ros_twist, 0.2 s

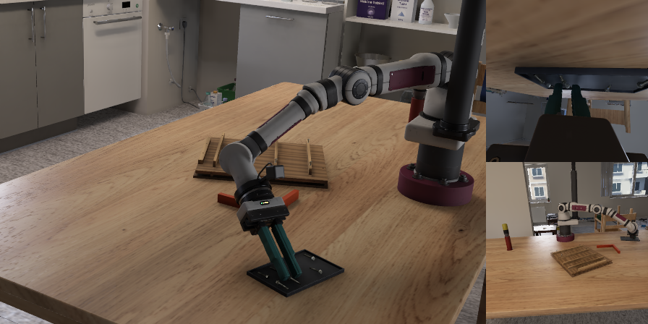R 100 588 17, -70 43 -57, -52 -85 0, 13. Camera -309 1556 567, 44 -84 -32, -87 -49 6

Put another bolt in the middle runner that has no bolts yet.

twist: {linear: {x: 0.000, y: 0.000, z: -0.002}, angular: {x: 0.00, y: 0.00, z: 0.00}}
gripper: {position: 0.009}
